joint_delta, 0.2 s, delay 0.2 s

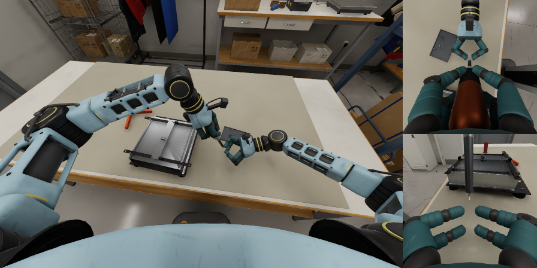R joints 31 58 -62 99 131 -48 -3, 405 -100 75, 0 91 -42, 100 -1 -2, 14, tips 19 -15 109, 19 15 109, -19 15 109, -19 -15 109. L joints 74 27 -72 109 86 -79 78, 407 -42 223, -2 -43 -90, -100 1 2, 7, tips 21 11 129, 19 -13 130, -19 -3 129, -19 7 130. Torso joints 688. Base. Head 0 55. Camera 126 -1 617, 57 0 -82, 0 -100 0

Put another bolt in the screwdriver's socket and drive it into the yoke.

R517515488521469510534491t500505497i500493496m500491495r500509495 L506506509504511491499493t497484491i500529483m500527480r500470479 B500500500
